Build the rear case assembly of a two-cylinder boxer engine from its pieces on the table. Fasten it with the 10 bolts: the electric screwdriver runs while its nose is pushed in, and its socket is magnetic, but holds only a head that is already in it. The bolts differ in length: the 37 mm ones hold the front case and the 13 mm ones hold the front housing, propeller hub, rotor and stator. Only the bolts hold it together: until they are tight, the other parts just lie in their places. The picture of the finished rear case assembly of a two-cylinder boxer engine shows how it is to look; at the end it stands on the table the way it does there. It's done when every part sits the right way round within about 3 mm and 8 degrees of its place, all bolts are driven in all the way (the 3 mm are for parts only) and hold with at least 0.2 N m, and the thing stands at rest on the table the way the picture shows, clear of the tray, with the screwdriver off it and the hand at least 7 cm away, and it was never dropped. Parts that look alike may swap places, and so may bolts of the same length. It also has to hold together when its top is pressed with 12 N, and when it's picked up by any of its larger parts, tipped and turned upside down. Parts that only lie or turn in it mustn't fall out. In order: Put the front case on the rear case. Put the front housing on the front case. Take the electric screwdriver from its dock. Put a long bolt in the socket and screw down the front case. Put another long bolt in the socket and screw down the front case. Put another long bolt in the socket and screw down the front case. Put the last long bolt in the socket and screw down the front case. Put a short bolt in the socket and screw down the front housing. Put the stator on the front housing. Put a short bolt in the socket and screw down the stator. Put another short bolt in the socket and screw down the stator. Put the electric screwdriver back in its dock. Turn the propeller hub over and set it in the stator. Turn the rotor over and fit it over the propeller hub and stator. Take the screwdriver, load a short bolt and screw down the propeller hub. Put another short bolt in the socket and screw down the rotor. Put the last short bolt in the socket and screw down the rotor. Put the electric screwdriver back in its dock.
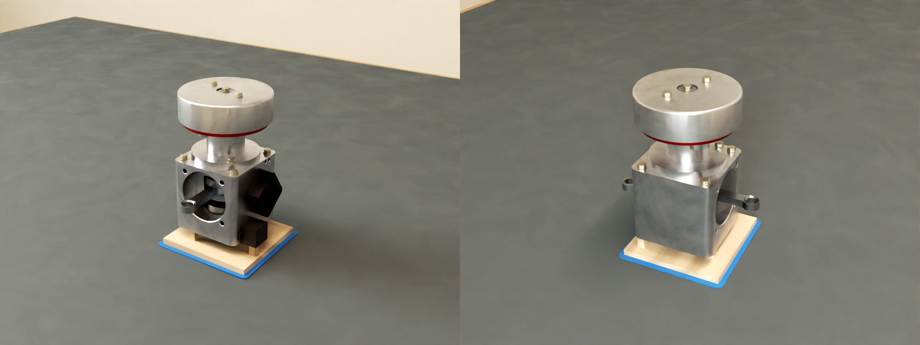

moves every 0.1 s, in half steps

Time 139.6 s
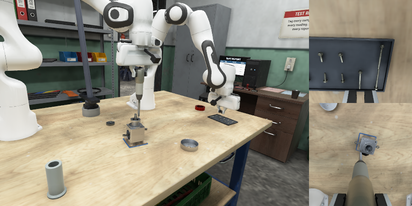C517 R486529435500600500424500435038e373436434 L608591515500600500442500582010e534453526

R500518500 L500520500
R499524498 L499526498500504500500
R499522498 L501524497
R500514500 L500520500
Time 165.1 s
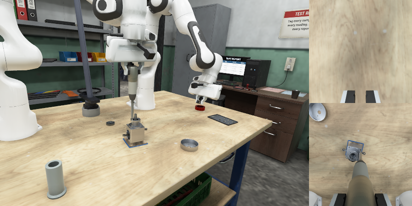C517 R481525418500600500424500435037e368435437 L570574501471592475442504581014e512438540

L591540546524504469500
L583544543525504470500
L576548538523502471500
L561548533519502476500
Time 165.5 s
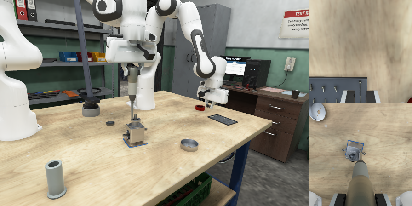C517 R481525418500600500424500435037e368435437 L585581509488599490444501583014e522443535

L546542525514502481500
L529532516511502487500
L514522508
L504512503503500496500
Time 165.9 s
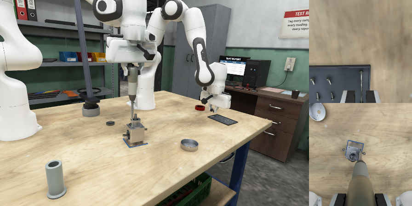C517 R481525418500600500424500435037e368435437 L594590514499600500446499584014e529448531

L501504502
hold
hold
hold
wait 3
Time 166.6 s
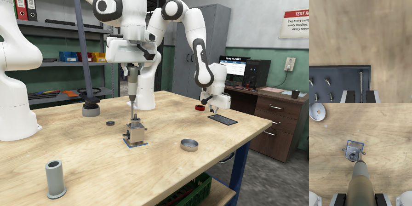C517 R481525418500600500424500435037e368435437 L594590514500600500445500584014e529448530

hold
hold
hold
hold
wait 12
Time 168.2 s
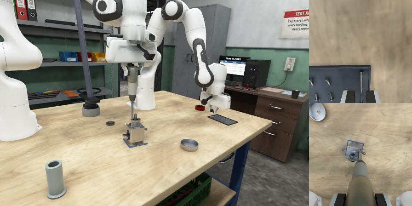C517 R481525418500600500424500435037e368435437 L594590514500600500445500584014e529448530

hold
hold
hold
hold
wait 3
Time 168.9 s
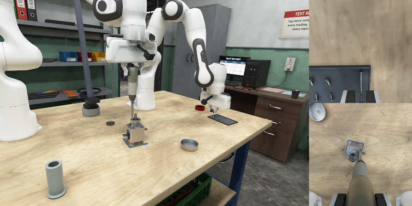C517 R481525418500600500424500435037e368435437 L594590514500600500445500584014e529448530

hold
hold
hold
hold
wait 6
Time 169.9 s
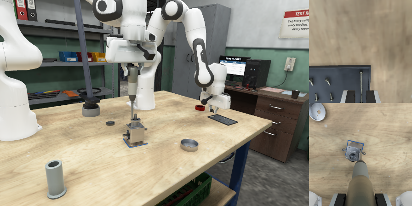C517 R481525418500600500424500435037e368435437 L594590514500600500445500584014e529448530

hold
hold
hold
hold
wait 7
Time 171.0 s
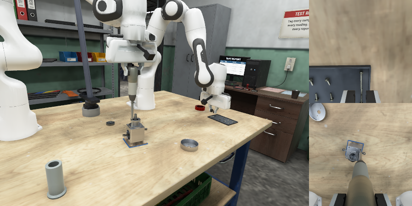C517 R481525418500600500424500435037e368435437 L594590514500600500445500584014e529448530

R500504500
R500512500
R501516502
R501508502
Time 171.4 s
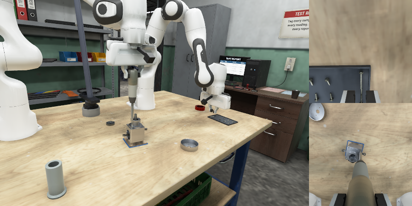C517 R481528418500600500424500435037e369435436 L594590514500600500445500584014e529448530

hold
hold
hold
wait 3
R500500500 L500502500500500500496
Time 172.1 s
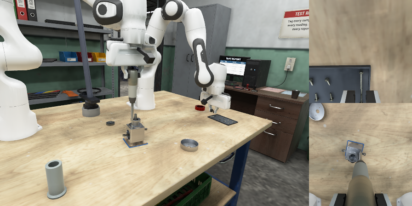C517 R481528419500600500424500435037e369435436 L594590514500600500445500584014e529448530

R500506500 L500508500
R500514500 L497516499500498500500
R500522500 L495522498
R500522500 L495524498499498498500
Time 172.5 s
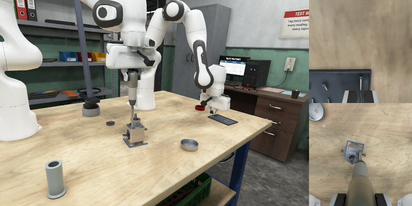C517 R481531418500600500424500435037e370436434 L594593514500600500445500583010e531450529

R500520500 L496522500500498500500
R500512500 L497518499500498500500
R500508500 L501510497
R500506500 L501504497
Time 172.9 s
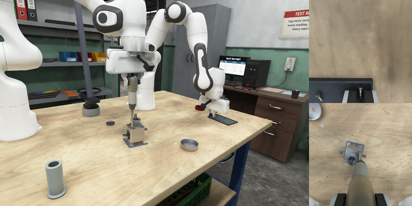C517 R481534418500600500424500435037e372436433 L593597514500600500444500583010e533452528

R500506500 L504502495
R500506500 L505500493
R499508498 L505500493
R497510499 L504500495500498500500
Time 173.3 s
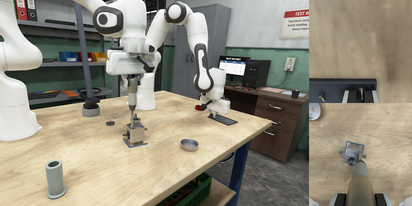C517 R481535418500600500424500435037e372436432 L594597513500600500444500583010e534453527

R497510499 L504500503500494500500
L505500504500490500500
R500510500 L506500506500488500500
R498512501 L505502504500488500500
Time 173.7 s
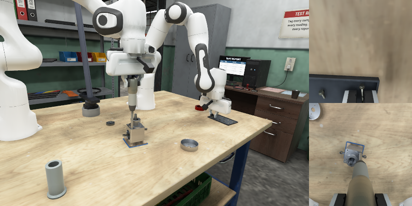C517 R481536418500600500424500435037e372436432 L595597513500600500438500579010e534453527

R499510498 L504504503
R497510499
L501504502
hold
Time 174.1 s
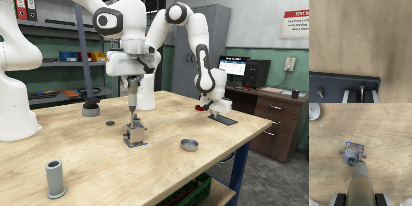C517 R481536418500600500424500435037e372436432 L596598514500600500436500577010e535453527

hold
L499500498
hold
hold
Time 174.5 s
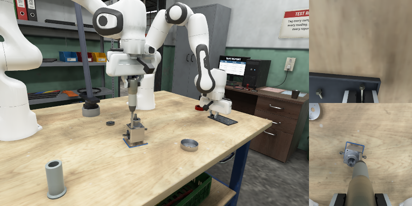C517 R481536418500600500424500435037e372436432 L595598513500600500436500577010e535454527

hold
hold
hold
hold
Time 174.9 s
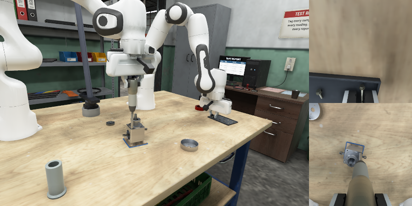C517 R481536418500600500424500435037e372436432 L595598513500600500436500577010e535454527

L500502500500500500490
hold
hold
L500500500
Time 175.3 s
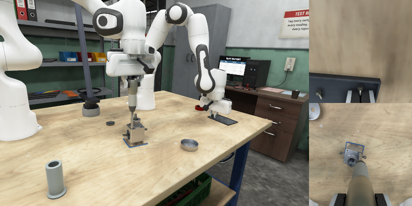C517 R481536418500600500424500434037e372436432 L595598513500600500436500577002e535454527

hold
hold
hold
hold
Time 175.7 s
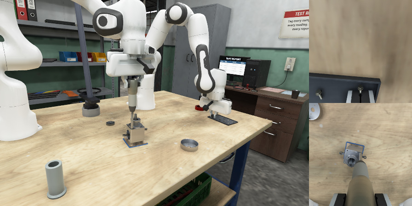C517 R481536418500600500424500435037e372436432 L595598513500600500436500577002e535454527

hold
hold
hold
hold
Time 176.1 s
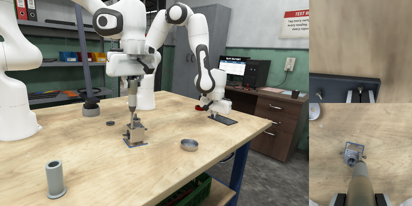C517 R481536418500600500424500435037e372436432 L595598513500600500436500577002e535454527

hold
hold
hold
hold
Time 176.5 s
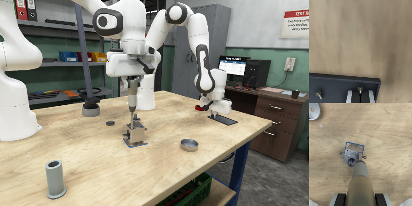C517 R481537418500600500424500435037e372436432 L595598513500600500436500577002e535454527

hold
hold
hold
L500496500
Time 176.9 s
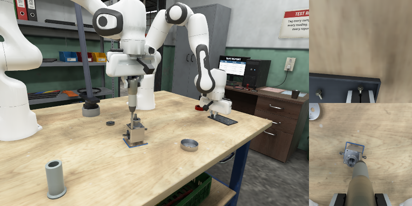C517 R481537418500600500424500435037e372436432 L595598513500600500436500577002e535454527

R498506501 L500492500
L496482497499500503500
R500506500 L487470493496500505500
L474456487490500510500
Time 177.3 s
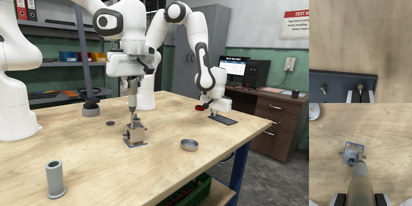C517 R481537418500600500424500434037e373436432 L594594513499600499436500577002e532451528

R500508500 L458448482485500518500
L444444473481500524500
L432444467477500529500
L422448461473500531500
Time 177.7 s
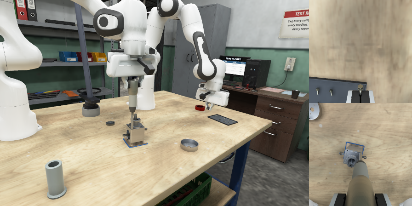C517 R481537418500600500424500435037e373436431 L583583508484598486436501577002e522443536

R498508501 L414454456473500533500
L411460453473500533500
L412464452473500533500
L412466452473500533500
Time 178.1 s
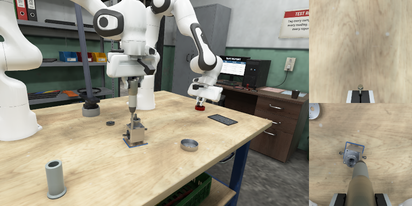C517 R481537418500600500425500434037e373436431 L565574498464587468435501576002e513438540

L410472452473500533500
L410476452473500533500
L408478452473500533500
L411478453473500533500
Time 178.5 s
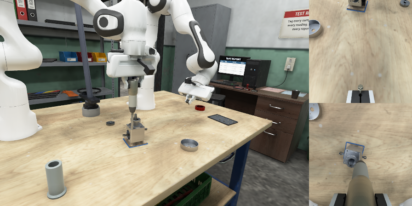C517 R481537418500600500424500434037e373436431 L546569488446569453435501576002e509437541

L410478451473500533500
L410476452473500533500
L408474452473500533500
L409476454473500533500
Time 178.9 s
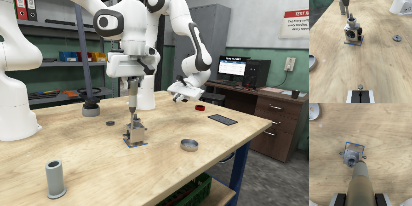C517 R481537418500600500424500434037e373436431 L527564478433545441435501576002e509437539

L408480452474500532500
L412482452474500532500
L421482452475500530500
L434484459479500525500
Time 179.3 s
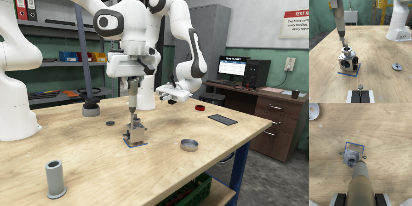C517 R481537418500600500424500434037e373436431 L509560468426519436435500576002e513440534

L447488465486500519500
L461492475491498512500
L475498484494498506500
L489500492497500504500
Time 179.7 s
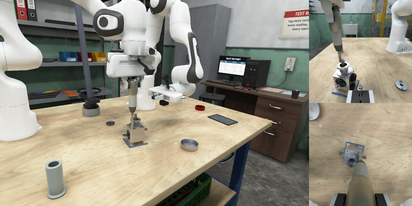C517 R481537418500600500424500434037e373436431 L500558462425507434434500575002e515442529

L496500497
hold
hold
hold
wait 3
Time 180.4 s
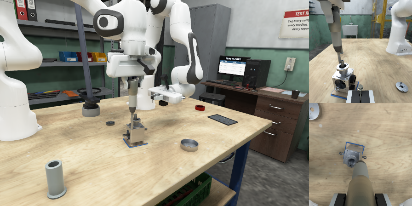C517 R481537418500600500424500434037e373436431 L500558462425505435435500576002e516442529

R498500501
R497488499
R497472499
R498454501
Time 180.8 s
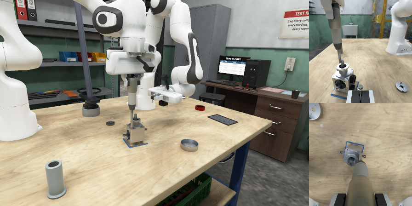C517 R480534418500600500424500434037e372436433 L500558462425505435435500576002e516442529

R502438504 L496500497
R505436509 L490500494
R508440523 L482500487
R514448542 L478500480
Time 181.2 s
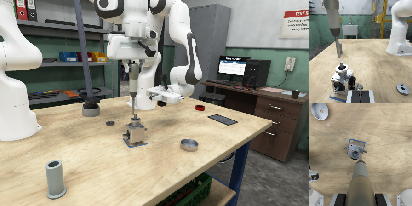C517 R482521422500600500424500435037e368435437 L497558460424505435435500576002e515442528

R518456563 L473502476
R519462576 L472502474
R519466585 L473500476
R519470585 L478498480
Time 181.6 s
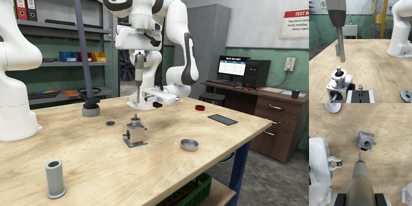C517 R486514438500600500424500435037e368435439 L492558455424505435435500576002e514443526

R515476578 L484500488
R511480565 L489500492
R509484545
R506490528 L499500498
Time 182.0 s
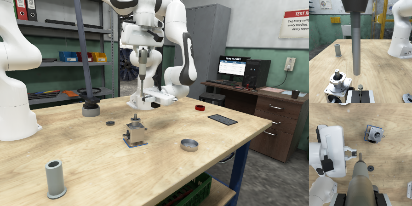C517 R488510450500600500424500435037e370436439 L490558454424505435435500576002e513443525

R502496512
hold
hold
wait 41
L500500500500500500507
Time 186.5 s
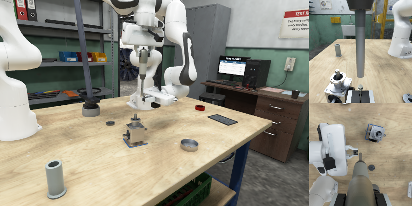C517 R488510451500600500424500435037e370436439 L490558453425506435435500576002e513443525

L499500498
L496498497
L493498495
L489498492
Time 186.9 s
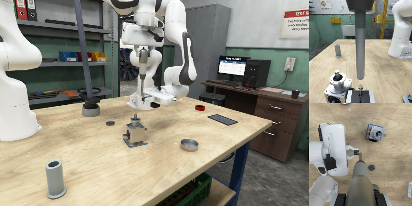C517 R488510451500600500424500435037e370436439 L489558453425506435434500576002e512442525

L491498491
L493498495
L496496497
L497494499
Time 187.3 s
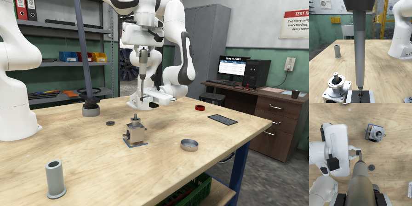C517 R488510451500600500424500435037e370436439 L487558452425506435434500576002e511442525

L500494500
L500496500
hold
L501498497
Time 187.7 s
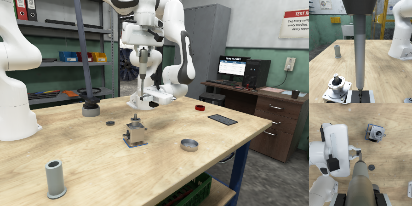C517 R488509451500600500424500435037e370436439 L487557452425506435435500576002e511442525

L502498499
L501498502
L499496503
R500500500 L497496499
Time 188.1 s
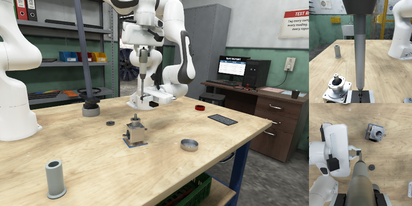C517 R488509451500600501424500435037e370436439 L487557452425506435434500576002e510442525

hold
L499498498
L502496499
L502494499
L500490500
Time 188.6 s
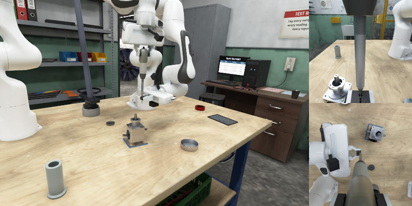C517 R488509451500600500424500435037e370436439 L488556451425506435435500576002e510441526

L500486500
L500488500
L500492500500500500490
hold
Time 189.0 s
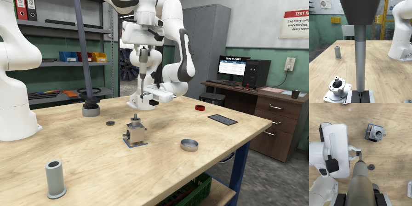C517 R488509451500600500424500434037e370436439 L487555452425506435434499576002e508440527

hold
L500502500
L500506500
hold
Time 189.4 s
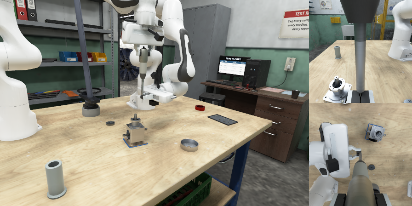C517 R488509451500600501424500435037e370436439 L488555451425506435434499576002e509441526

L500500500500500500507
hold
hold
hold
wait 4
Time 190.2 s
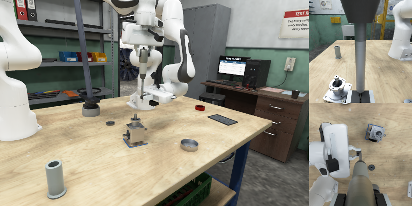C517 R488509451500600500424500435037e370436439 L488555451425506435434499576002e509441526

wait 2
L500500500500500500515
L500500500500500500512
hold
L500500500
L503502501
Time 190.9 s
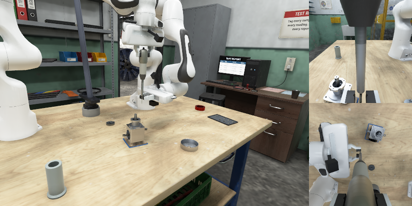C517 R488510451500600500424500435037e371436439 L488555451425506435434500576014e509441526

L504502503
L506502506
L510502510
L517504514
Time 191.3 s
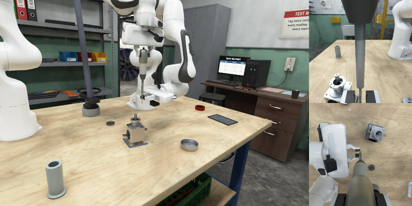C517 R488510451500600500424500435037e370436439 L489556453425506435434500576014e510441527

L517502514
L512502509
L505500504
L501500502
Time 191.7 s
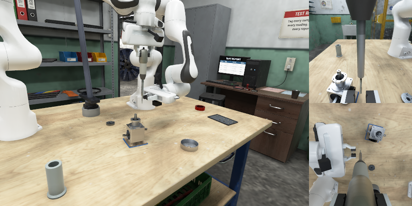C517 R488510451500600500424500435037e370436439 L491556455425506434434499575014e511441527

hold
hold
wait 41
R501498497 L504500503499500498500
R501498490 L507502505497500495500
